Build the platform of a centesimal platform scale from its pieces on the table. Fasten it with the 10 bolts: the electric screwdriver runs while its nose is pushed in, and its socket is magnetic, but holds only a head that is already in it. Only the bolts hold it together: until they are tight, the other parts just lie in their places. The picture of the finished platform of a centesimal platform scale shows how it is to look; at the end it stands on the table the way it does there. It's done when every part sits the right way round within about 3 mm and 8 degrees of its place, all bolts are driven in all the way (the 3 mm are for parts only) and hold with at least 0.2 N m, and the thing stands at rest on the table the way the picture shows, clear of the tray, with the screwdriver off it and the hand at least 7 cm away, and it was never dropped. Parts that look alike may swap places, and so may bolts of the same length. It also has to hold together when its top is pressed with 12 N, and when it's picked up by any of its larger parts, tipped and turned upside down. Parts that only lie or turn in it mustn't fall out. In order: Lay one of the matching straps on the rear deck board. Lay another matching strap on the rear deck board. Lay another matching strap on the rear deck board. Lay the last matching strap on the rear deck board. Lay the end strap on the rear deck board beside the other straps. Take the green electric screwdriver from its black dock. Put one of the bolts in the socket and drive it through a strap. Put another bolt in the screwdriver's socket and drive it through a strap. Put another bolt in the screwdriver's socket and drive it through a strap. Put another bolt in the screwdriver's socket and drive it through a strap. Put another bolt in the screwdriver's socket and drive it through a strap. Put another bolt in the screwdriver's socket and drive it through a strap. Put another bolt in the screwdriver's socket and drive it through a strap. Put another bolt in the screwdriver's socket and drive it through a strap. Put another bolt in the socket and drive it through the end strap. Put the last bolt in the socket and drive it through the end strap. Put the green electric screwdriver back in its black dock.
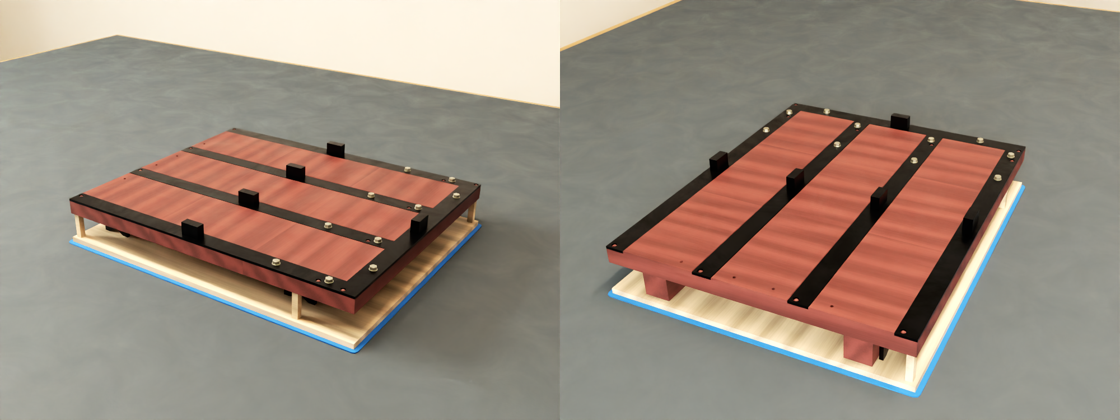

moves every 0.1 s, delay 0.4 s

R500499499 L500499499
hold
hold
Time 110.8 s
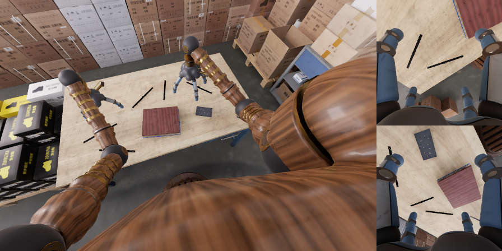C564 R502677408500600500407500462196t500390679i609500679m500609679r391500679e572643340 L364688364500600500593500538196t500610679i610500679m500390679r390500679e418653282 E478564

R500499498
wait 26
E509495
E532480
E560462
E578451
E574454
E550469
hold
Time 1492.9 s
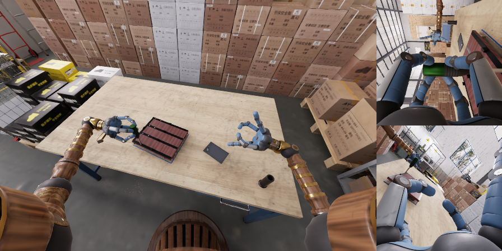C551 R565644361408481533534500594030t500475663i644500660m500524663r354500658e631654234 L419659372598500483487569429039t500531676i530501677m499472677r472498676e370644282 E500550

Lt497480489
Lt497479488
Lt497479488
Lt497480489
Lt497480489
Lt497480489
Lt497479489
Lt497479489
Lt497480489
Lt497480488
Lt497480488
Lt497479489
Lt497480489
Lt497480489
Lt497480489
Lt497480489
Lt497480489
Lt497480489
Lt497480489
Lt497480489
Lt497480489
Lt497480489
Lt497480489
Lt497480489
Lt497480489
Lt497480489
Lt497480489
Lt497480489
Lt497480489
Lt497480489
Lt497480489
Lt497480489
Lt497480489
Lt497480489
Lt497480489
Lt497480489
Lt497480489
Lt497480489
Lt497480489
Lt497480489
Lt497480489
Lt497480489
Lt497480489
Lt497480489
Lt497480489
Lt497480489
Lt497480489m518532479
Lt497480489
Lt497480489
Lt497480489
Lt497480489
Lt497480489
Lt497480489
Lt497480489
Lt497480489
Lt497480489
Lt497480489
Lt497480489
Lt497480489
Lt497480489
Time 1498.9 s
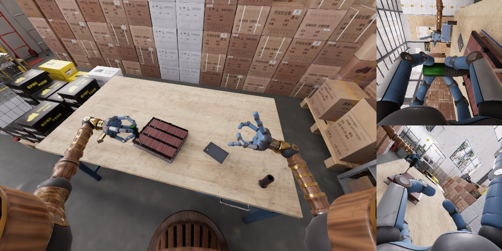C551 R565644361408481533534500594030t500475663i644500660m500524663r354500658e631654234 L419659372598500482487569429039t500530676i530501677m499472677r472498676e370644282 E500550

Lt497480489
Lt497480489
Lt497480489
Lt497480489
Lt497480489
Lt497480489
Lt497480489
Lt497480489
Lt497480489
Lt497480489
Lt497480489
Lt497480489
Lt497480489
Lt497480489
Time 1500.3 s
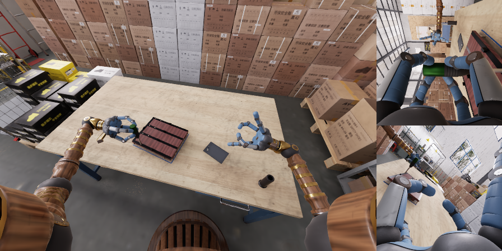C551 R565644361408481533534500594030t500475663i644500660m500524663r354500658e631654234 L419659372598500482487569429039t500531676i530502677m499472677r472498676e370644282 E500550

Lt497480489
Lt497480489
Lt497480489
Lt497480489
Lt497480489
Lt497480489
Lt497480489
Lt497480489
Lt497480489
Lt497480489
Lt497480489
Lt497480489
Lt497480489
Lt497480489
Lt497480489
Lt497480489
Lt497480489
Lt497480489
Lt497480489
Lt497480489
Lt497480489
Lt497480490
Lt497480490
Lt497480489
Lt497480489
Lt497480489
Lt497480489
Lt497480489
Lt497480489
Lt497480489
Lt497480489
Lt497480489
Lt497480489
Lt497480489
Lt497480489
Lt497480489
Lt497480489
Lt497480489
Lt497480489
Lt497480489
Lt497480489
Lt497480489
Lt497480489
Lt497480489
Lt497480489
R499501500500500498500t500501500i502500498m500499500 L500500499t497480489
R496506502502501492500i503500497m499500500e510492503 L500491499t497480489
R492511503504501485500i502500498 L502480499t497480489
R488517504506500478500t500502499i502500498m500496498r501500501 L507467500t497480489e494495498
R487521505507500472500t500504497i499500501m500493496r505500504 L513459501t497480489
R485523506508498469500t500508495i496500503m500488493r508500506e534466519 L519456501t497480489e496495501
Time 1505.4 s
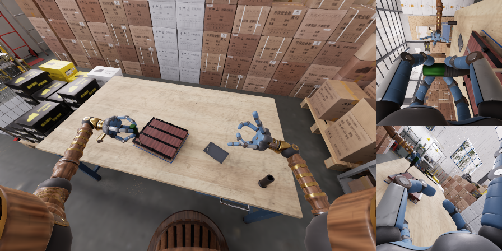C551 R565645361407483533534499594029t500476663i643500660m500524663r354500658e631653234 L419658371598501482487569429039t500531676i530502677m499472677r472498676e370643282 E500550

R484525508508496468500i493500505m500490494r508500506 L523456501t497480489
R483525509507495468500t500508496i492500506m500489493r508500506 L524456500t497480489e497495503
R482524508507493468500t500504499i492500506m500495498r508500506 L524456500t497480489
R482524508506491468500t500501501i492500505m500499501r508500505 L524457500t497480489e498494507
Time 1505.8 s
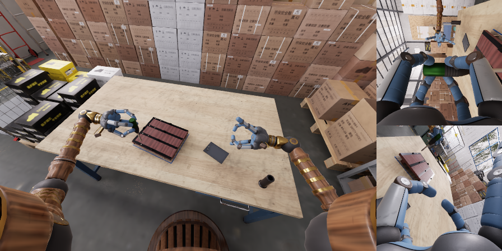C551 R559656364407519532527474593018t500480660i641500662m500517659r359500662e644641239 L425641372598502482486569429039t500531676i530502677m499472676r472498676e367642281 E500550

R482524508505490468500t500493506i512500490m500510509r488500491 L525459500t497480489
R482524508504488469500t500494505i512500491r486500489e506449574 L528461501t497480489e499493511
R481525508503486470500i514500489m500506506e492459576 L531463502t497480489
R481525509502485470500t500500501m500502502e476485571 L534465502t497480489
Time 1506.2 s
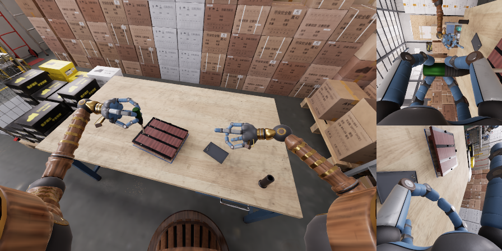C551 R552668367419553527504458591002t500487657i632500669m500509654r367500668e654627252 L434624373598502482486569429039t500531676i530502677m499472676r472498676e366640281 E500550

R481525509500485470500t500502501m500500501e462509565 L537468501t497480489
R481526509498484471500t500502499i501500498m500496498r501500501e453520561 L539471501t497480489
R482526507497484473500t500505496i499500501m500491494r505500505e448518557 L541474502t497480489
R486524504496485476500t500501500i505500496m501500500r499500500 L543478502t497480489
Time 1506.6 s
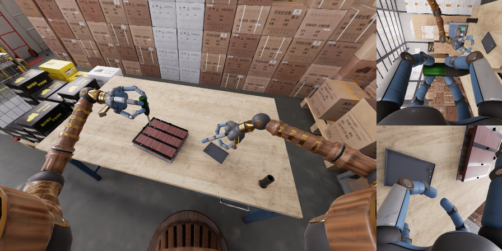C551 R545681371447583518466459585017t500481662i644500659m500518663r355500658e657607282 L447608374598502482486569429039t500531676i530502677m499472676r472498676e365636286 E500550

R491520502496487480500t500499502i505500496m500503502 L544480503t497480489e512495521
R496515500496491486500i505500496 L545481503t497480489e512493522
R499510499497495491500r498500498 L546481503t497480489
R500504498499497495500 L547481502t497480489e515491525
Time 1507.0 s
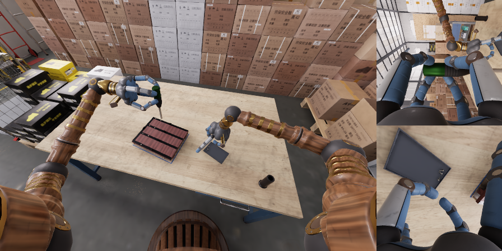C551 R538693375481598506434482573008t500485660i641500662m500512660r356500660e639612307 L465596375598502482486569429039t500531676i530502677m499472676r472498676e367633293 E500550

L547481503501499499500t497480489e515490525
R501499499i502500498 L546482503t497480489
Rr497500497 L543484502t497480489e517490524
L536487502t497480489
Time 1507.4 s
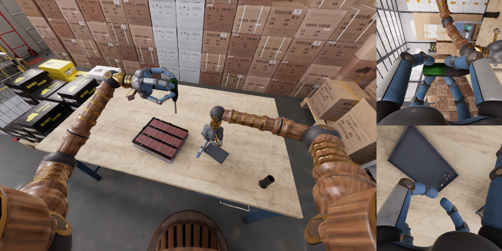C551 R537699375500600500423500564014t500483663i645500659m500517663r356500659e625608322 L488587377598502482486569429039t500531676i530502677m499472676r472498676e373628305 E500550

L529489503t497480489
L521492502t497480489e511493513
L514495501t497480489
L507497500t497480489
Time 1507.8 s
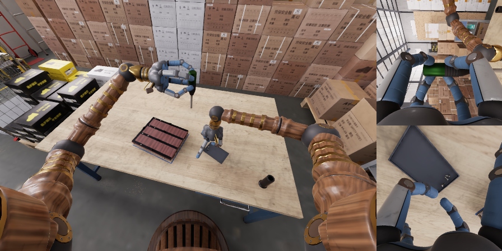C551 R537699375501600500423500564015t500483663i644500659m500517663r356500660e625608323 L505580378598501482486569429039t500531676i530502677m499472676r472498676e378624314 E500550

Lt497480489
Lt497480489
Lt497480489
Lt497480489
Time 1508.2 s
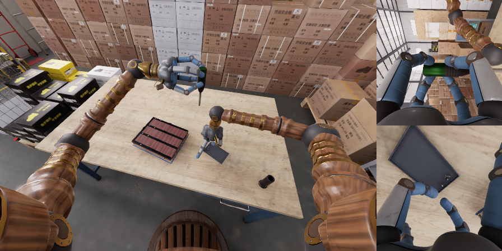C551 R537699375500600500423500564015t500483663i644500659m500517663r356500660e625608322 L513577379598501482486569429039t500531676i530502677m499472676r472498676e382621319 E500550

Lt497480489
Lt497480489
Lt497480489
Lt497480489
Lt497480489
Lt497480489
Lt497480489
Lt497480489
Lt497480489
Lt497480489
Lt497480489
Lt497480489
Lt497480489
Lt497480489
Lt497480489
Lt497480489
Lt497480489
Lt497480489
Lt497480489
Lt497480489
Lt497480489
Lt497480489
Lt497480489
Lt497480489
Lt497480489
Lt497480489
Lt497480489
Lt497480489
Lt497480489
Lt497480489
Lt497480489
Lt497480489
Lt497480489
Lt497480489
Lt497480489
Lt497480489
Lt497480489
Lt497480489
Lt497480489
Lt497480489
Lt497479489
Lt497479489
R499501498 Lt497480489
R498507496500501500500 Lt497480489
R497513495500503500500 Lt497479489
R496515494500503500500 Lt497479489
R496515493500502501500 Lt497479489
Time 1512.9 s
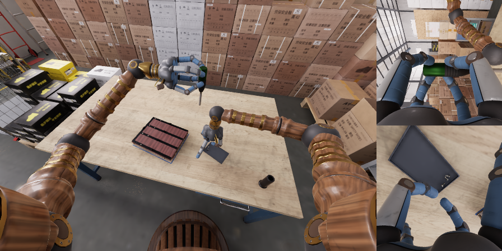C551 R537699375500600500423500564015t500483663i644500659m500517663r356500660e625608322 L513577380598501483487569429039t500531676i530502677m499472676r472498676e382621319 E500550

R497512495 Lt497479489
R499508497500501500500 Lt497479489
R500505498 Lt497479489
Lt497479488
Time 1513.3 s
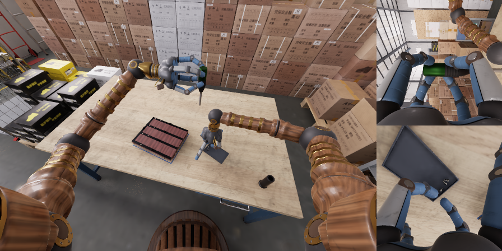C551 R536704373500600500425500566015t500483663i644500659m500517663r356500660e624612322 L513577380598501483487569429039t500531676i530502677m499472676r472498676e382621319 E500550

Lt497479488
Rt500504500i502500498m500498501r498500498 Lt497479489
Rt500505500m500496501 Lt497479489
Rt500505500 Lt497479489
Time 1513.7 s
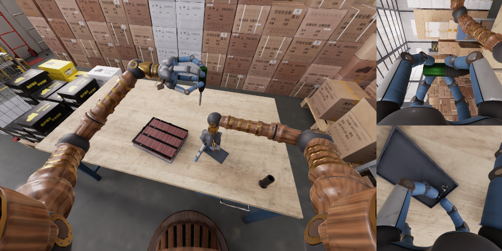C551 R535708372500600500426500567014t500483663i644500659m500516662r356500660e623614320 L513577380598501483487569429039t500531677i530502677m499472676r472498676e382621319 E500550

Rt500505500m500496501 Lt497479489
Rt500505500m500496501 Lt497479488
Rt500505500m500496501 Lt497479488
Rt500501500m500499501 Lt497479488
Rt500502497i501500499m500498498r498500498 Lt497479489
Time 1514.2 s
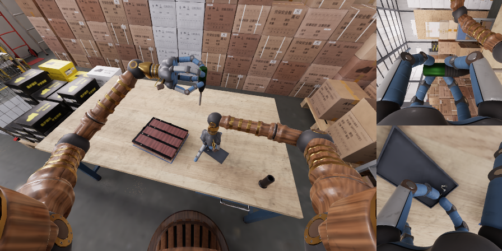C551 R535708372500600500426500567006t500487663i643500660m500513662r357500661e623614320 L513577380598501483487569429039t500531676i530502677m499472676r472498676e383621319 E500550

Ri499500501r500501500 Lt497479489
Ri498500501r501500501 Lt497479489
Ri498500501r501500501 Lt497479489
Ri499500501m500499499r501500501 Lt497479488
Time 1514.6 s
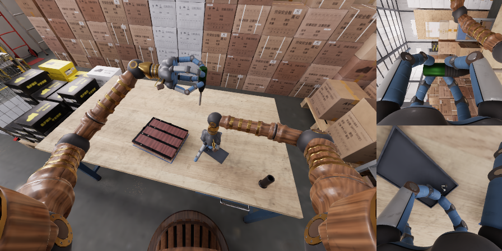C551 R535708372500600500426500567000t500491664i643500660m500510663r357500661e623614321 L513577380598501483487569429039t500531676i530502677m499472676r472498676e383621320 E500550

R500499499i495500504 Lt497479488
R500497499 Lt497479488m519531479
R500494499i498500502 Lt497479489
R500492499t500501499i499500501m500498499 Lt497479489
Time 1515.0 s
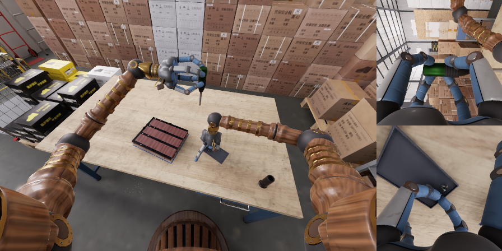C551 R535708372500600500426500567000t500490663i640500662m500510662r359500662e623614320 L513577380598501483487569429039t500531676i530502677m499472676r472498676e383621319 E500550

R500492499 Lt497479489
R500491499i501500499 Lt497479488
R500491499i502500498 Lt497479488
R500494499 Lt497479488
